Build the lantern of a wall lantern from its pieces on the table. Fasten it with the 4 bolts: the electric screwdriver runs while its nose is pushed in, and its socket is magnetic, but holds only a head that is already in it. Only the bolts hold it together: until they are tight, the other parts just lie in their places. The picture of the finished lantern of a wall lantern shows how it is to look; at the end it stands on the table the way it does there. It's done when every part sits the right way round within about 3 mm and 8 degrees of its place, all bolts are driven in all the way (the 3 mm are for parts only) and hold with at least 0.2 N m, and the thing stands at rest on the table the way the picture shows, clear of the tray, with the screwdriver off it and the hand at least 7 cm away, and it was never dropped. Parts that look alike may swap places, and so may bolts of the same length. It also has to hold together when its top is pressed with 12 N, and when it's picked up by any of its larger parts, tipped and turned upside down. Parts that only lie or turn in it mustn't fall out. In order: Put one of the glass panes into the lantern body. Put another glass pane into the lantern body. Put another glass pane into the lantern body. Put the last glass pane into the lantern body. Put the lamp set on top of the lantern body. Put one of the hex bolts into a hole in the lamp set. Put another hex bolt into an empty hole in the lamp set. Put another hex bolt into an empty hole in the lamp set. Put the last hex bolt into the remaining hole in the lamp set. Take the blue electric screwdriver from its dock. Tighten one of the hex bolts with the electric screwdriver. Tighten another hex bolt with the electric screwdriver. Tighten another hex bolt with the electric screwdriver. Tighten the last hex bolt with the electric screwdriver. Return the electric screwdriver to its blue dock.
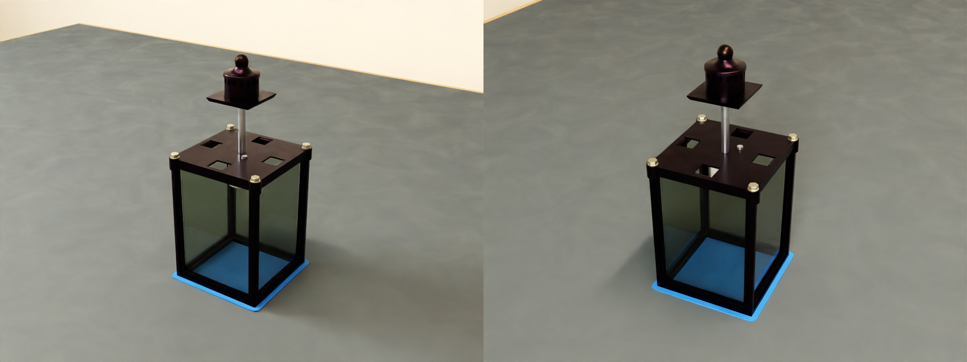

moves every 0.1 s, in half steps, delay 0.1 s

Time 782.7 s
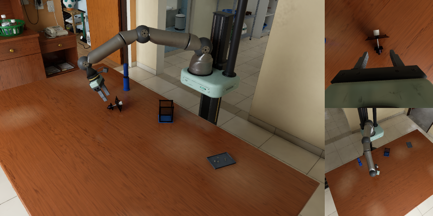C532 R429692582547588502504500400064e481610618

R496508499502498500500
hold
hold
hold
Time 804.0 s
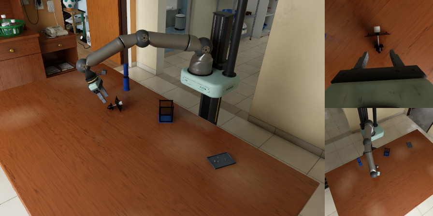C532 R429692582547588502504500400061e481611617

R508516500
R519532498
R522540501
R522542503
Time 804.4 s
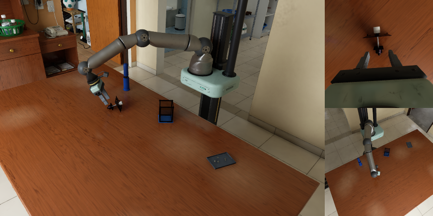C532 R433698581547588502505500400056e481611618

R518538502
R516530499e496508507
R515526499
R512522501
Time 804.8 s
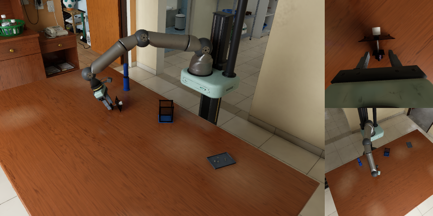C532 R437706582547588502505500400056e481612619

R506512501
hold
hold
R502500500500500500460
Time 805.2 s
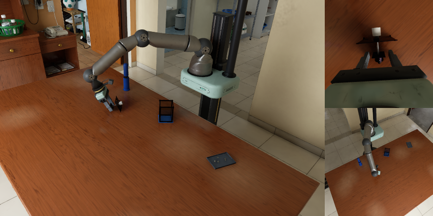C532 R437707582547588502505500400056e481612620

R502500500500500500460
R500500500500500500460
R500500498500500500490
R500500500500500500490
R500500500500500500490
